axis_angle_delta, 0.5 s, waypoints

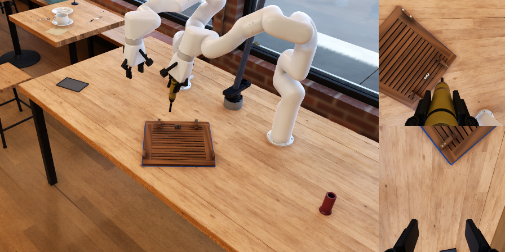R 411 -301 230, 0 0 -100, 100 9 0, 70. L 383 -70 247, 17 -22 -96, -11 -97 21, 33. Camera 1456 942 1137, -61 -52 -60, -68 73 6

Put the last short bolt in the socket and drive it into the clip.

right position: 0.0 0.0 0.0
left position: -0.9 1.4 -1.3; rotation: 0.33 -0.26 -0.91 28.0; gripper: 0.0
